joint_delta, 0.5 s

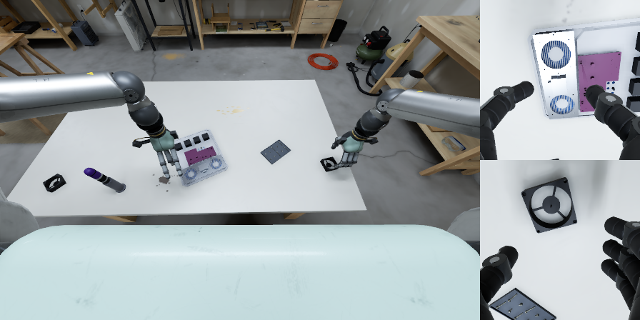R joints 94 60 -123 85 -61 5 -68, 511 -461 119, -1 1 -100, -100 -5 1, 83, tips 0 -51 145, 23 50 147, 0 49 147, -23 49 147. L joints 98 52 -113 112 -73 -1 -16, 471 275 194, -1 0 -100, 97 26 -1, 50, tips 0 35 145, 23 -102 129, 0 -33 146, -23 -102 129. Torso joints 813. Base. Head 0 60. Camera 122 -1 762, 50 0 -87, 0 -100 0

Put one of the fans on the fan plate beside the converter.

R432470506416550515352501t500500500i500499500m500500500r500500500 L609571447546476546875499t500499500i500500500m500501500r500500500 T503 B500500500
